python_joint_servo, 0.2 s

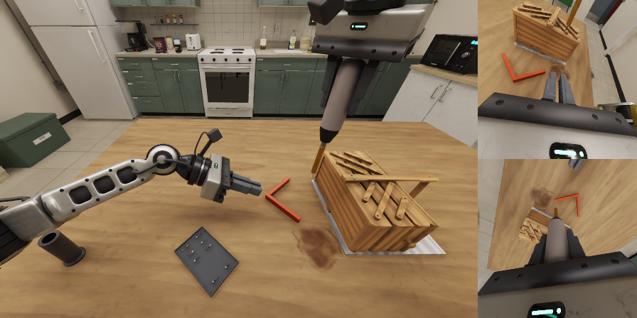R joints 130 36 -98 95 -64 104 -76, 417 -162 378, 9 -9 -99, 71 71 0, 36. L joints 54 40 -63 111 -77 44 -31, 401 -31 178, 1 -91 -41, -98 -8 16, 7. Torso joints 361. Base. Camera 126 2 486, 78 2 -62, 2 -100 0
right.servo_j([2.267, 0.625, -1.719, 1.664, -1.109, 1.809, -1.322])
right.gripper.move(0.036)
left.servo_j([0.938, 0.703, -1.103, 1.932, -1.345, 0.767, -0.545])
left.gripper.move(0.007)
torso.move(0.361)
base.move(0.000, 0.000, 0.000)

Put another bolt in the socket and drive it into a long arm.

right.servo_j([2.282, 0.770, -1.740, 1.727, -1.141, 1.838, -1.402])
right.gripper.move(0.026)
left.servo_j([1.059, 0.760, -1.226, 2.005, -1.507, 0.887, -0.194])
left.gripper.move(0.009)
torso.move(0.362)
